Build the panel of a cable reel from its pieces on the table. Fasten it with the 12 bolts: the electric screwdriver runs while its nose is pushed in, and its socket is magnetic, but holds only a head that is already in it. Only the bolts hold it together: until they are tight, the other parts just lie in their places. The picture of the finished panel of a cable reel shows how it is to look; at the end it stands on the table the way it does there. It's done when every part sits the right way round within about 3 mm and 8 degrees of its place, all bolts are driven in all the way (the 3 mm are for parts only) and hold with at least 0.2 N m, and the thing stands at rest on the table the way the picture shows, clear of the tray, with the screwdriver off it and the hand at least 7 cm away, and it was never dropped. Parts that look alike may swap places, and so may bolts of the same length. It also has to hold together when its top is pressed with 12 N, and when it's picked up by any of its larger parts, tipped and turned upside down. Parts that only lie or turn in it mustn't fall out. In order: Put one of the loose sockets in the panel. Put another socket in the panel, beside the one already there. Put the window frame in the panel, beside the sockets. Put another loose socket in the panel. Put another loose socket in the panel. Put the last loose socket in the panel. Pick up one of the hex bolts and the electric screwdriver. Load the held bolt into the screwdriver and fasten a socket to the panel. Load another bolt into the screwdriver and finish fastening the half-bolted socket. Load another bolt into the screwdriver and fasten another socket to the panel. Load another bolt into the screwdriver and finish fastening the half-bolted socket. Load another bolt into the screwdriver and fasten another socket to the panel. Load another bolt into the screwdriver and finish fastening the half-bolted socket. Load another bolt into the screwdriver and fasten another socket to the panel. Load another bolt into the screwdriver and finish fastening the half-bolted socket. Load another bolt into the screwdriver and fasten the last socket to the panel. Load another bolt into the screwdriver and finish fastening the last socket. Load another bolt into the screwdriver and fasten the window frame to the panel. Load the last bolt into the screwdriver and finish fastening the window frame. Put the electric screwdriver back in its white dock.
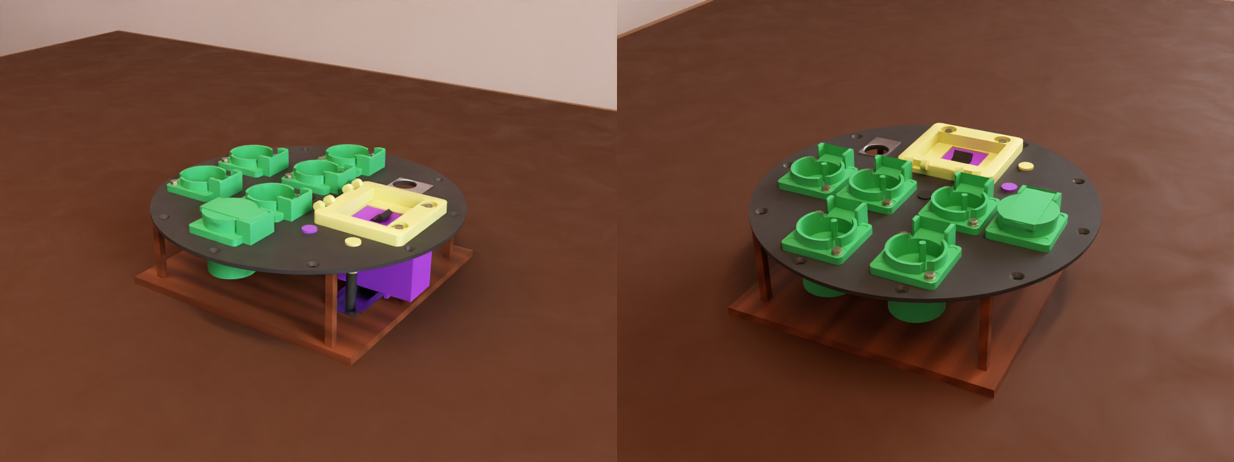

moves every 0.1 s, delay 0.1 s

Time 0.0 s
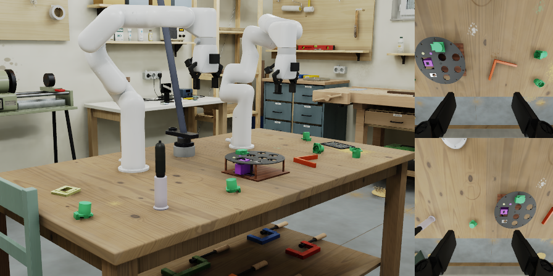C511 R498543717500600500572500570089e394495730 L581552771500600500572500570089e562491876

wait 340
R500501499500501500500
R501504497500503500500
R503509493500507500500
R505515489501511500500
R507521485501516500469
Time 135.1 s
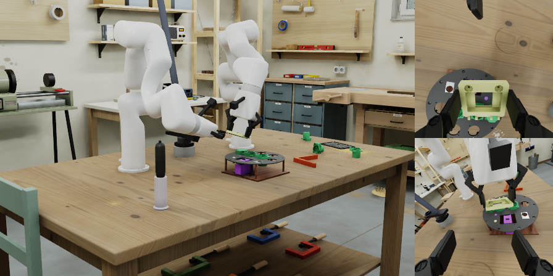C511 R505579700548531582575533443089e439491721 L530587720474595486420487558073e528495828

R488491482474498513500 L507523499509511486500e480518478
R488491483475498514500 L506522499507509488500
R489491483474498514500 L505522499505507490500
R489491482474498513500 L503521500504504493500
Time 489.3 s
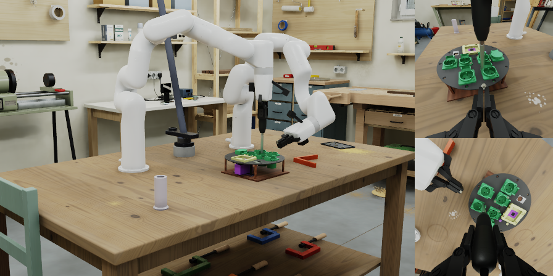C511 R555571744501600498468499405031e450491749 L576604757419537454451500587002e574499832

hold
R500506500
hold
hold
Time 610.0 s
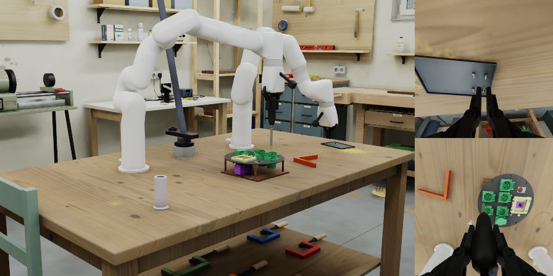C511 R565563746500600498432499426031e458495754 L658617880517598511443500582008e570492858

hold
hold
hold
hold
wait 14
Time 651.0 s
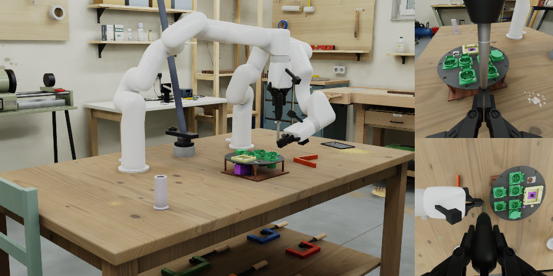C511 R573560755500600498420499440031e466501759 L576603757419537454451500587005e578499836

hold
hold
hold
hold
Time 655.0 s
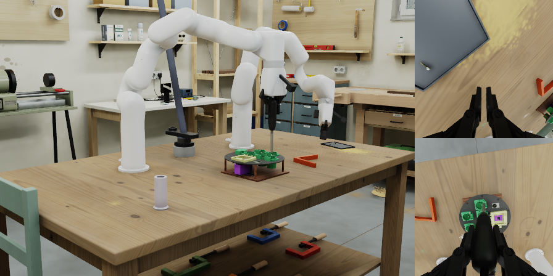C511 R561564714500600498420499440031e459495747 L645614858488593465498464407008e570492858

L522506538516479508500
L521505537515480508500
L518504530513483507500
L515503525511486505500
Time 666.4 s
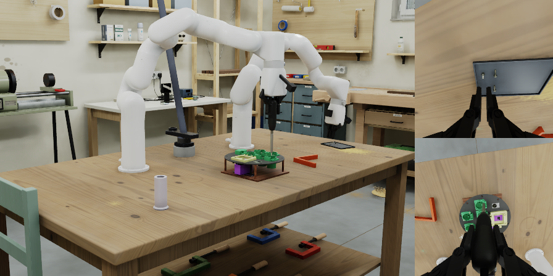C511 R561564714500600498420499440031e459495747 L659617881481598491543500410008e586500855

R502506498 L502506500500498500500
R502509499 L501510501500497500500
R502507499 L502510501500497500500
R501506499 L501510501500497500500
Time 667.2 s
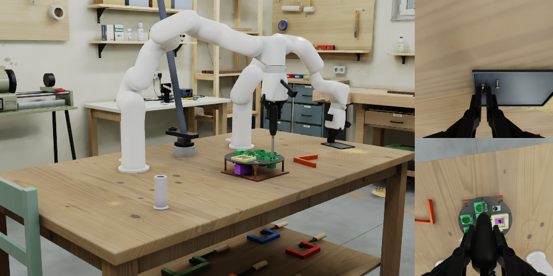C511 R562568714500600498420499440031e461496749 L660623881482598490548500412008e589503854

hold
hold
hold
hold
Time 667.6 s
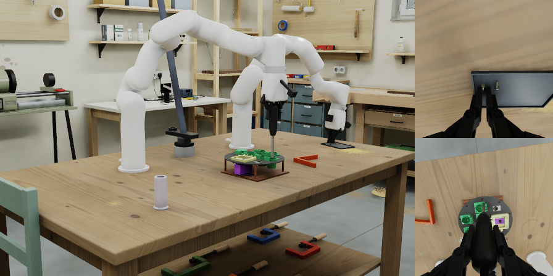C511 R562569714500600498420499440031e461496749 L660623881482598490548500412007e589503854

hold
hold
hold
hold
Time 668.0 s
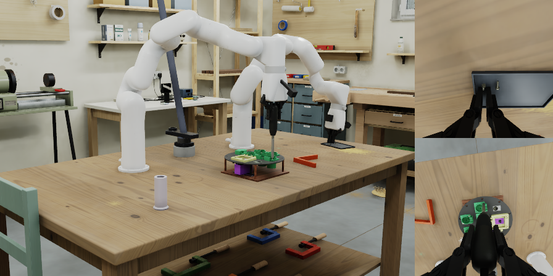C511 R562569714500600498420499440031e461496749 L660623882482598490548500412007e589503855

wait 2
L500501500500500500492
R500500500
hold
R500501500
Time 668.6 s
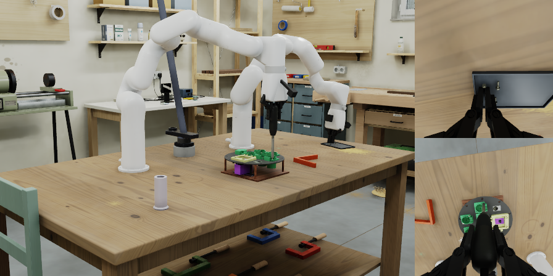C511 R562569714500600498420499440031e461496749 L660623882482598490548500412003e589503855

R500502499
R500503500
R500502500
R500502500 L500500500
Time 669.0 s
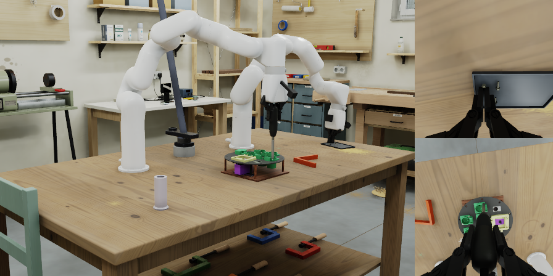C511 R562570714500600498420499440031e461497749 L660623882482598490548500412002e589503855

R500503500
R500504500 L500497499
R500505500 L500494499
L498490495498503499500
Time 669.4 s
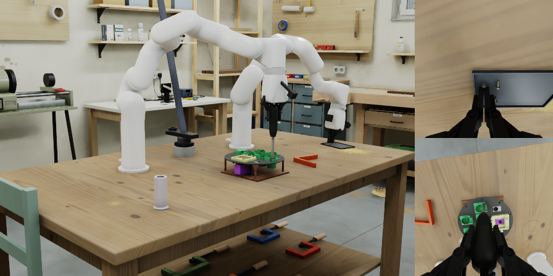C511 R562570714500600498420499440031e462497749 L660623881482598490548500412002e589503855

R499505500 L494489490496506498500
L489488481493510496500
L485490474490513495500
L482492468487517493500
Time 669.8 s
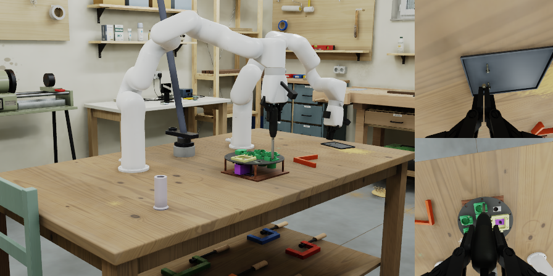C511 R562570714500600498420499440031e462497749 L656618876484597484537491408002e584499855

L478494463485519492500
R499505500 L475496460484521491500
L475496460484521491500
L475495461484521492500
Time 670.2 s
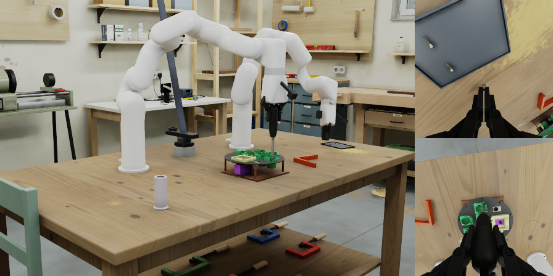C511 R562570714500600498420499439031e462497749 L647616860489594467507468406002e574493858

R499505500 L474495460484521492500
L473496460484521491500
R500506501 L475497461484521491500
L474497460484522492500
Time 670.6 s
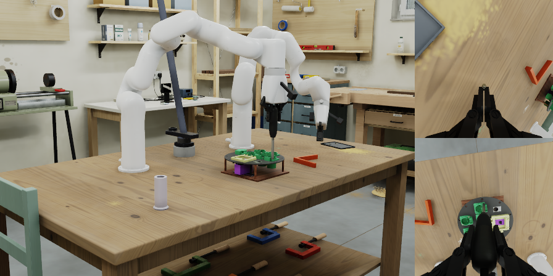C511 R562570714500600498420499439031e462497749 L635614843488585450473448419002e566490858

L475497462484521492500
R499505500 L475495463484521492500
L473495462484521492500
L474494462484521491500
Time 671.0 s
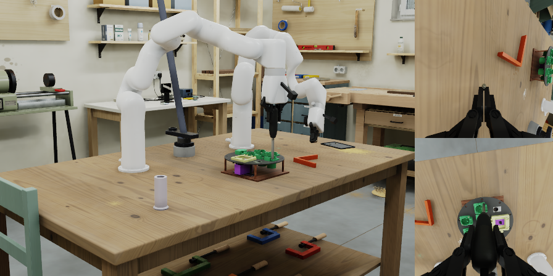C511 R562571714500600498420499439031e462497749 L624612826479574436444437446002e564490858

R500506500 L474494462484521491500
L475494463485521492500
L473496461484522492500
L474496461484521492500
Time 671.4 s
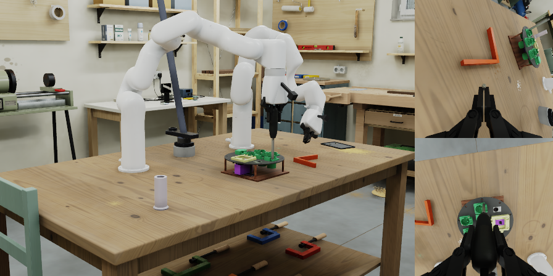C511 R562571714500600498420499439031e462497749 L613609809466562429424438482002e564490856

L474495463484521492500
R499506500 L474495463484521491500
L475496464484521492500
R499506501 L476495464485521492500
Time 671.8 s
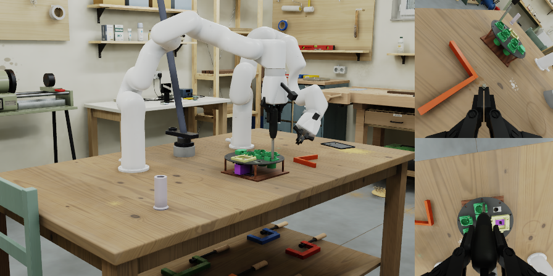C511 R562571714500600498420499439031e462497749 L601608793450550429417449522002e568491852

L475495463485521492500
L473496462484521491500
L472497463484521491500
L474496464485520492500
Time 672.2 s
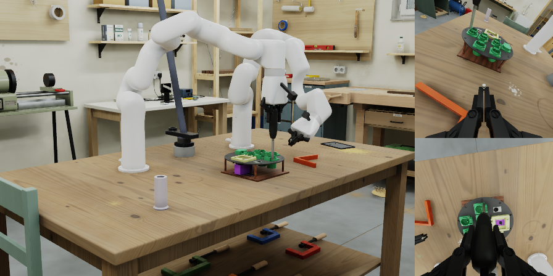C511 R562571714500600498420499440031e462497749 L590606777434541437425468558002e573494846

R500506500 L474495463485521492500
L478497469487518492500
L482498474488515493500
L486499480491511496500
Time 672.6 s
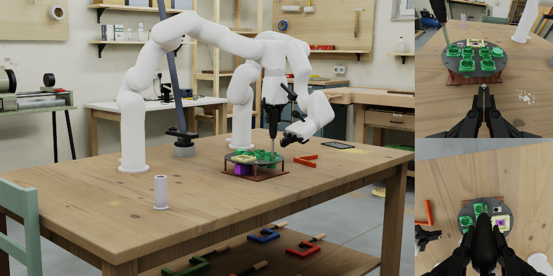C511 R562571714500600498420499439031e462497749 L579604762422538449443492582002e576497840

R499506500 L490499486494508497500
L495500493
L499500497499501499500
hold
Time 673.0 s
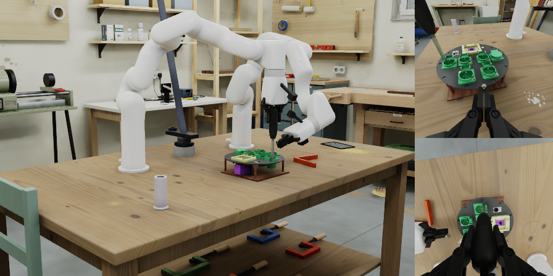C511 R562572714500600498421499439031e462497749 L576604757419537454451500587002e578499837

hold
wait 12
R499504500
R499502500
R499500500
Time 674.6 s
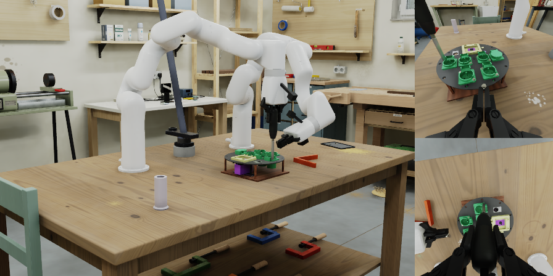C511 R562571714500600498420499439031e462497749 L576604757419537454451500587002e578499836

R500500500500499500500
R500499500500497500500
R500499500500497500500
R500497500500498500500
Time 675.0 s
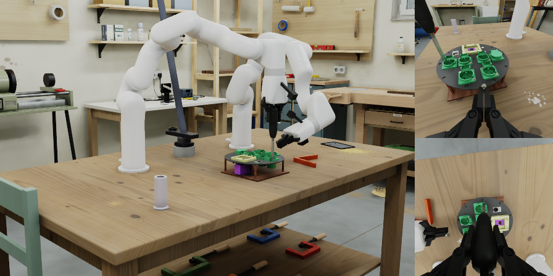C511 R562571714500600498422499437031e461497749 L576604757419537454451500587002e578499836

R500495500
R500492500
R500490501
R499490502
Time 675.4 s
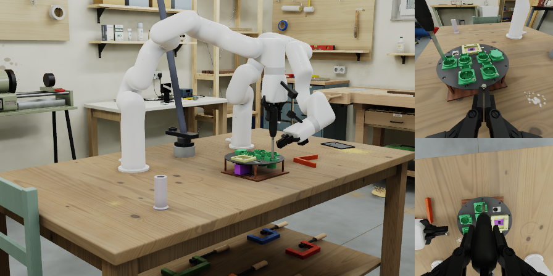C511 R562569714501600498423499436031e461496748 L576604757419537454451500587002e578499836

R498495503
R498495503
R498497502
hold
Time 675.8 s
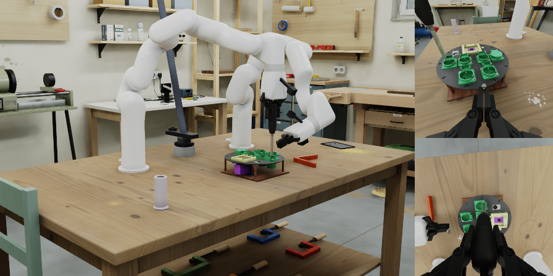C511 R561567715500600498423499437031e460496748 L576604757419537454451500587002e578499836

hold
hold
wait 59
R500498501
R500496502500499500500
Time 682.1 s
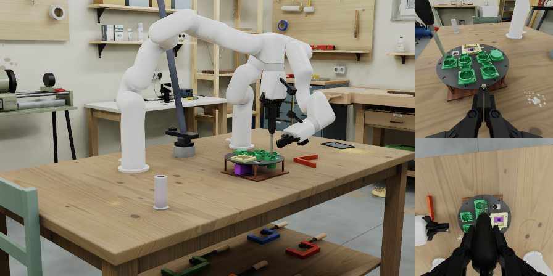C511 R561567715500600498423499437031e460496748 L576604757419537454451500587002e578499836

R501494503500498500500
R502492508500496500500
R503491514500493500500
R505490521500490500500
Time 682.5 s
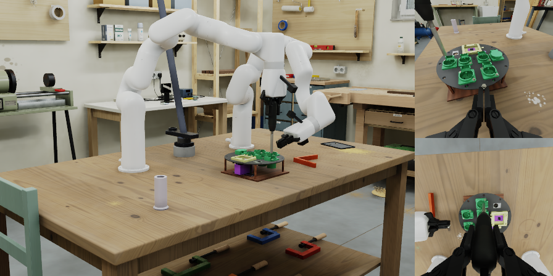C511 R562564717500600498426499433031e459495748 L576604757419537454451500587002e578499836

R506491525500488500500
R506492529500487500500
R506494529500487500500
R508494529500486500500
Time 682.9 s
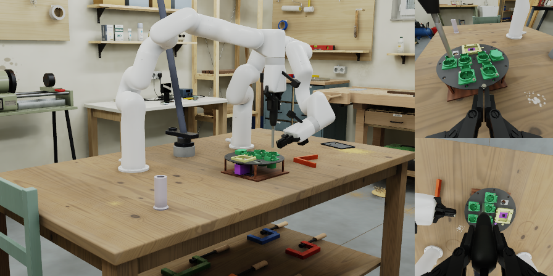C511 R564561728501600498439499421031e459495750 L576604757419537454451500587002e578499836

R508495529500486500500
R507495529500486500500
R507493528500486500500
R506493528500486500500
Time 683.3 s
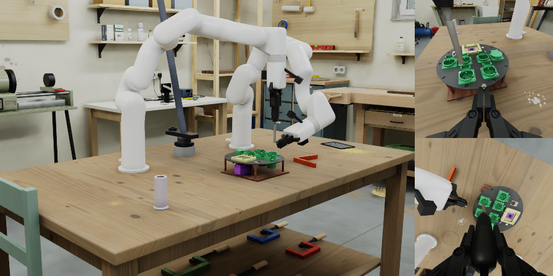C511 R568559741501600498457499410031e461496752 L576604757419537454451500587002e578499836

R506494528500486500500
R505494525500488500500
R504495521500490500500
R503496515500492500500
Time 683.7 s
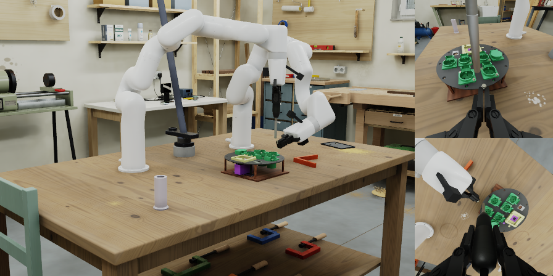C511 R570556752501600498475499403031e463498754 L576604757419537454451500587002e578499836

R502497511500495500500
R501498504500498500500
hold
hold
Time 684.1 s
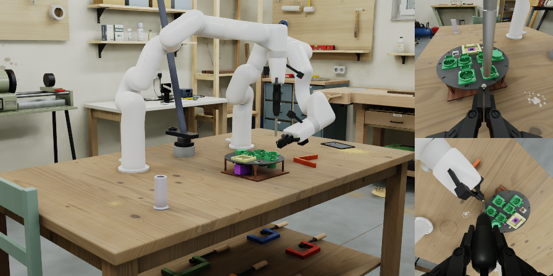C511 R571556756501600498482498402031e464499755 L576604757419537454451500587002e578499836

hold
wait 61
R501500500
R502503500
R503506500
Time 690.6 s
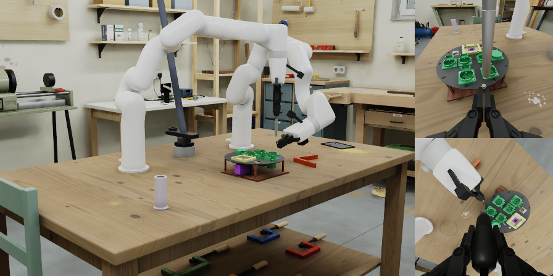C511 R571556756501600498482499402031e464499755 L576604757419537454451500587002e578499836

R504507500
R504507500e504503505
R503505500 L500499500
R501503500500499500500
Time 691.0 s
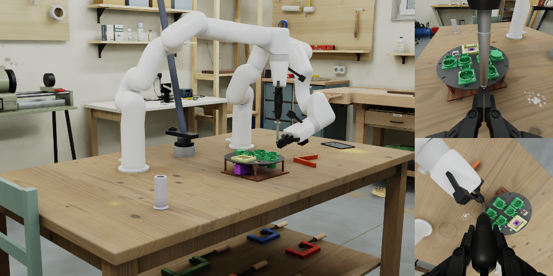C511 R573559756501600498482499402031e465500756 L576604757419537454451500587002e578499836

R500502499500497500500
R500501499500496500500
hold
R501500499500501500500
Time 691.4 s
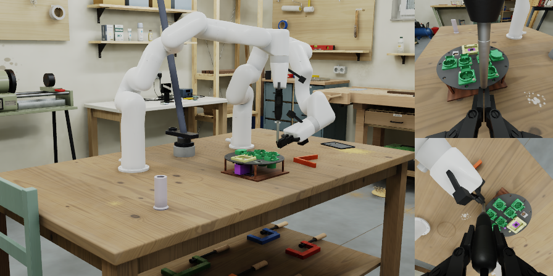C511 R573560756501600499486499401031e466500756 L576604757419537454451500587002e578499837

R501499500500505500500
R500499501499507500500
R500499501499506499500
hold
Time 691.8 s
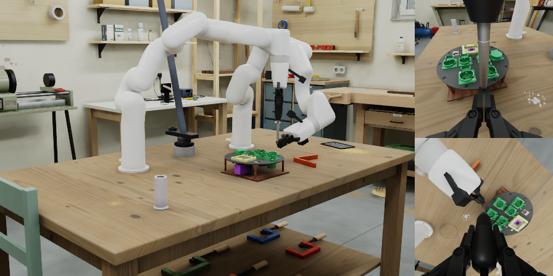C511 R573560756501600498479498402031e466501757 L576604757419537454451500587002e578499837

R500500499500499500500
R499500500500496500500
hold
R500501500500498500500
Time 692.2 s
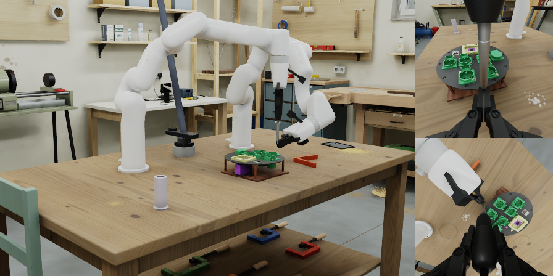C511 R573560756501600498480499402031e466500757 L576604757419537454451500587002e578499837

hold
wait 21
L500500500500500500514
L500500500500500500503
hold
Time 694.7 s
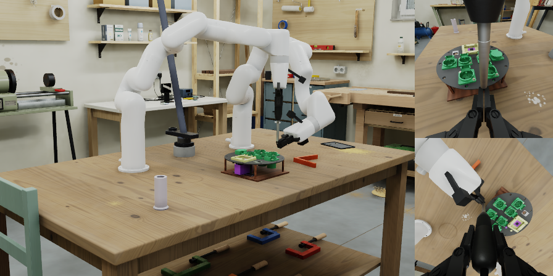C511 R573560756501600498482499402031e466500757 L576604757419538454451500587002e578499836

hold
hold
hold
hold
hold
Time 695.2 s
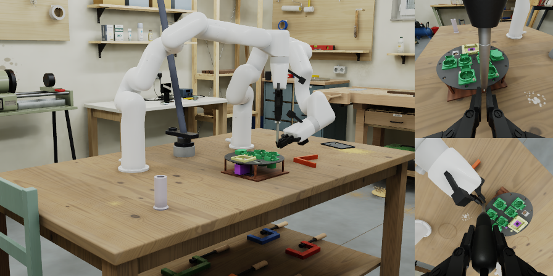C511 R573561756501600498482499402031e466500757 L576604757419538454451500587008e578499836

hold
R500498500
L501499500
R499497499 L503499501
R498496499 L505498502
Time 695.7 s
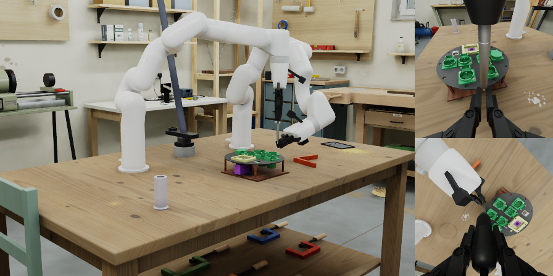C511 R573560756501600498482499402031e466500757 L576603757419537454451500587008e578499836

R498495497 L507497505
R497494495 L508496507
R494495489 L513497512502500498500
R492496483 L517499519503500496500
